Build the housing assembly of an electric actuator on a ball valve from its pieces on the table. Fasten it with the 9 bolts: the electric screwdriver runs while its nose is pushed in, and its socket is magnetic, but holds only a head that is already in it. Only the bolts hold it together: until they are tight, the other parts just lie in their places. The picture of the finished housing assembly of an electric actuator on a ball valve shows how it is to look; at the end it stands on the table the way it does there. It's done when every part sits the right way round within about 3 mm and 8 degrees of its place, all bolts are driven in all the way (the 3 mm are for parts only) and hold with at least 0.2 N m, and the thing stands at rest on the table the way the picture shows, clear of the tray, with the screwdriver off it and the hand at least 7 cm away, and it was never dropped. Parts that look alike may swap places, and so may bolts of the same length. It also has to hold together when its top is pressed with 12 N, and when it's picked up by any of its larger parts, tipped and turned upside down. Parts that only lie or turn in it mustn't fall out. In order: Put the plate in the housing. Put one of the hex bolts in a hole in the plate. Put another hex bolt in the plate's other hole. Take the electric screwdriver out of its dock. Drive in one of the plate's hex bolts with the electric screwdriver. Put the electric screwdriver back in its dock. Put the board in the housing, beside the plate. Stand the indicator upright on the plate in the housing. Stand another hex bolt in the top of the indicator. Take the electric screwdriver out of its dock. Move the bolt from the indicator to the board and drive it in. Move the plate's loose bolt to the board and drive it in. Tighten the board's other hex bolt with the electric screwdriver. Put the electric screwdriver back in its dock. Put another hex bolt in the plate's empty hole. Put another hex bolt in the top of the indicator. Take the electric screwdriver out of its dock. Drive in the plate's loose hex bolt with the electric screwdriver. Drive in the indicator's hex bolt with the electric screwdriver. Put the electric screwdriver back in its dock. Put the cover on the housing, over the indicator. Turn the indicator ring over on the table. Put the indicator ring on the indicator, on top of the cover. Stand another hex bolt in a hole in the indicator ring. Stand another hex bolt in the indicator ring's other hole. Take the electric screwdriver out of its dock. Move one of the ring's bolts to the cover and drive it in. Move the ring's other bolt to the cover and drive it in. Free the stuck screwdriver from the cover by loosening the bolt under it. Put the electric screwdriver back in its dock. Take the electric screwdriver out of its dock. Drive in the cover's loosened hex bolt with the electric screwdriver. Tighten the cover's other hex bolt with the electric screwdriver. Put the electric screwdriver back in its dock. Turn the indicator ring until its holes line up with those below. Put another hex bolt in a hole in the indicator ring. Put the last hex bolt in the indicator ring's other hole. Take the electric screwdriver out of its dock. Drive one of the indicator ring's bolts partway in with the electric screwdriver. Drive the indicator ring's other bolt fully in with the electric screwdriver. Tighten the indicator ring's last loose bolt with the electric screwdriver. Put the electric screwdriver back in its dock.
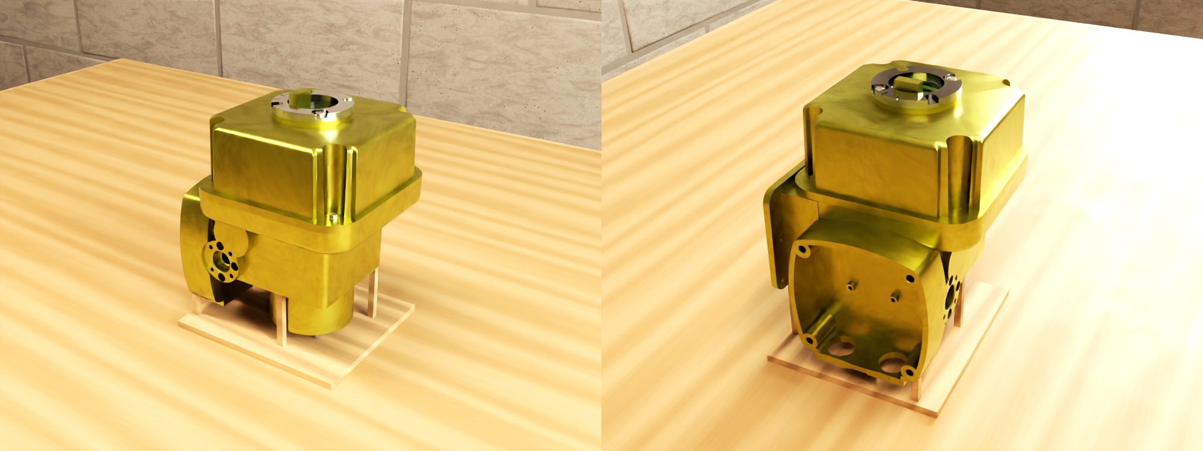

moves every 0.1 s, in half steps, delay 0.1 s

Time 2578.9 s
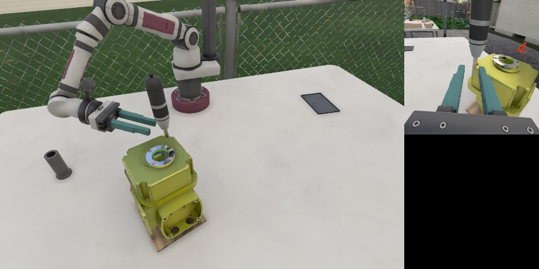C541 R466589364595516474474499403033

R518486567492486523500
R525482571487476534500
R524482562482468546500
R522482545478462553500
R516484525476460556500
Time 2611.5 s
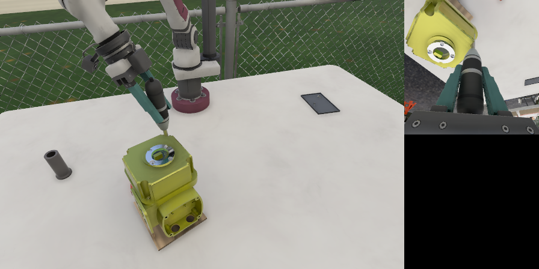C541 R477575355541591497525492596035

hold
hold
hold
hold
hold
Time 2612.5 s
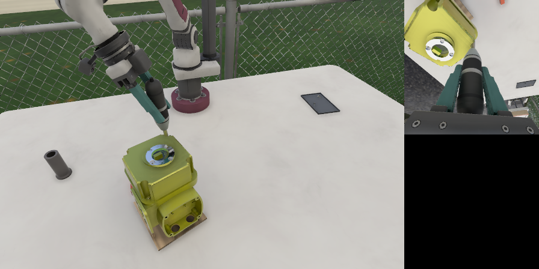C541 R476575355542591499521492597035

hold
hold
hold
hold
hold
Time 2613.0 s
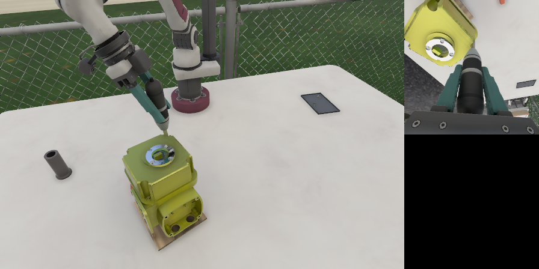C541 R477575355542591499521492597035

hold
hold
hold
hold
hold
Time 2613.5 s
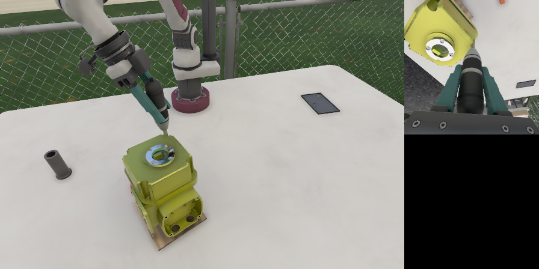C541 R477575355542591499521492597035

hold
hold
hold
hold
hold
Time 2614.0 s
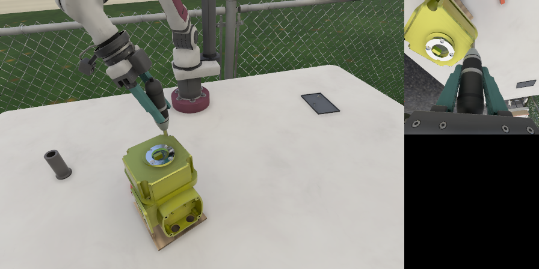C541 R477575355542591499521492597035

R500502500501500502500
hold
hold
hold
hold
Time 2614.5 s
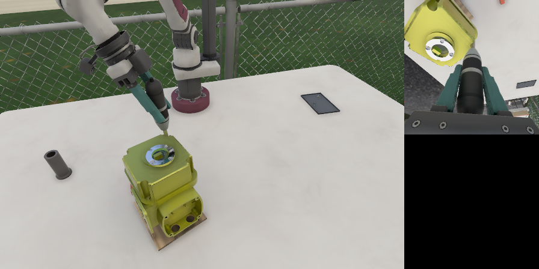C541 R477575355542591499521492597035

hold
hold
hold
hold
hold
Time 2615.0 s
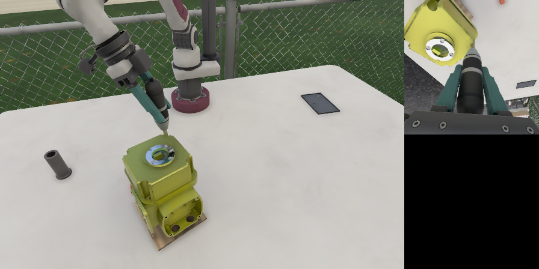C541 R477575355542591499521491597035

hold
hold
hold
hold
hold
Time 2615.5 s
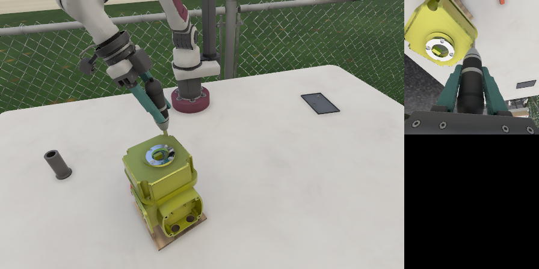C541 R477575355542591499521491597035

hold
hold
hold
hold
hold
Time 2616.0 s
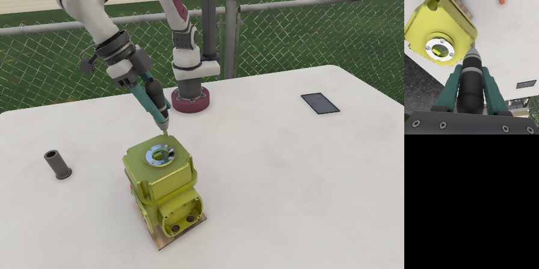C541 R477575355542591499521491597035

hold
hold
hold
hold
hold
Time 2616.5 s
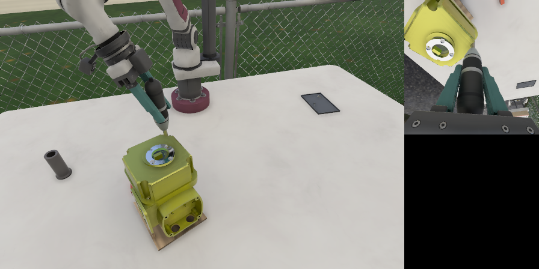C541 R477575355541591499521492597035

R502502499501508502500
R504500498501522506500
R503498496501530506500
R501498497500532504500
R499500498500534504500
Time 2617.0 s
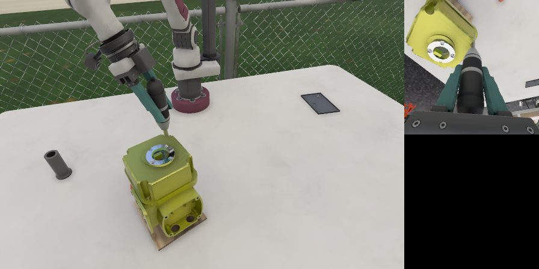C541 R477575355538592493537492593035

R496500497499534503500
R496500497499534503500
R498500496500534504500
R498500496502524504500
hold
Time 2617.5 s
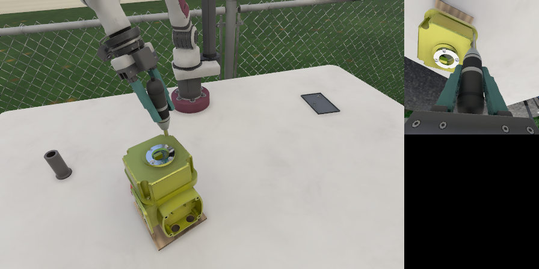C541 R477575354532593482563493577035

R500500500499502503500
hold
hold
hold
hold
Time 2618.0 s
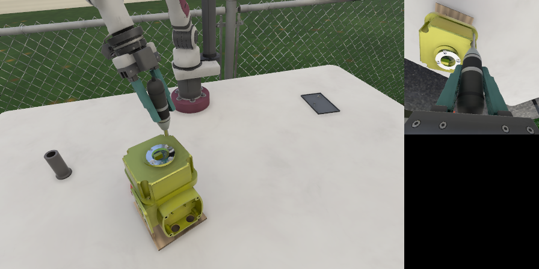C541 R477575354532593482565493576035

hold
hold
hold
hold
hold
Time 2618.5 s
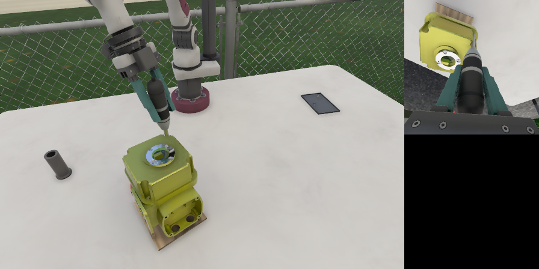C541 R477575354532593482565493576035

hold
R499500498499512503500
R499500498499524503500
R499500498500532504500
R497500499500534504500
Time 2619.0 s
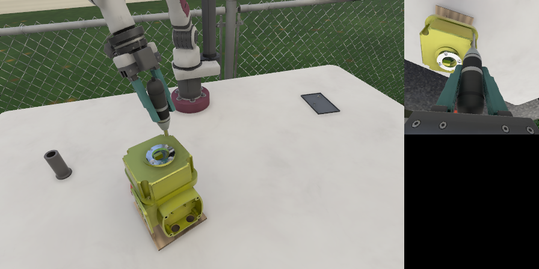C541 R477575354529593478573493568035

R497500499500534504500
R497500499500532504500
R497502499500532504500
R497502499500532504500
R498500501500522504500
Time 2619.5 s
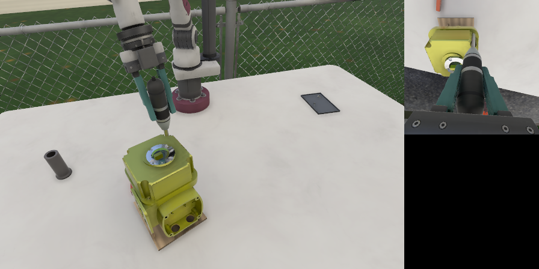C541 R476575353519594471590495543035

hold
hold
hold
hold
hold
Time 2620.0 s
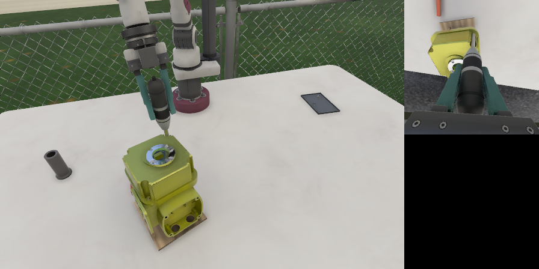C541 R476575353516594470593496537035

hold
hold
hold
hold
hold
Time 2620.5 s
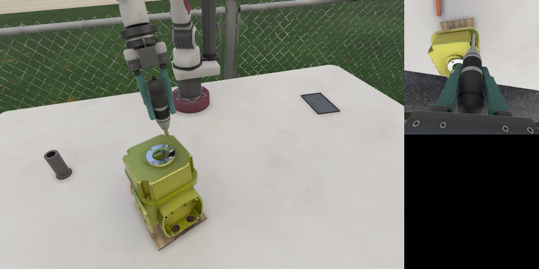C541 R476575353516594470593496537035

R498502501501504502500
R500502500500516504500
R499500498501528506500
R497500499501532506500
R497504499500534504500
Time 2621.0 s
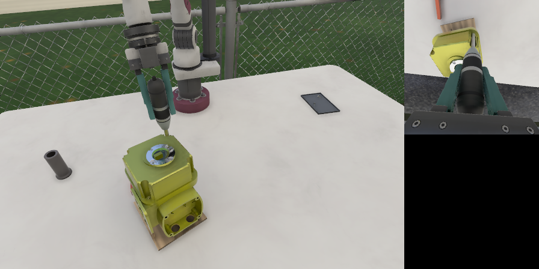C541 R476575353511594468597497523035

R497502499500534504500
R498500501501534506500
R496500502500532504500
R496504502500528504500
R498502501500516504500
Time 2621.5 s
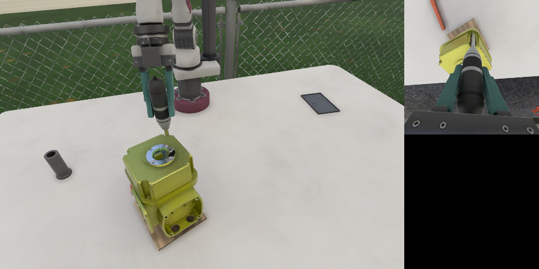C541 R475575353499594467600498493035

hold
hold
hold
R501502502500500504500
hold
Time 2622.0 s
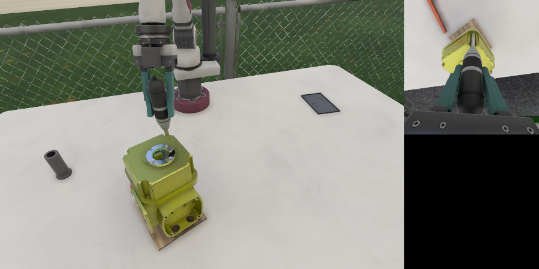C541 R474575353497594467599499489035

hold
hold
hold
hold
hold
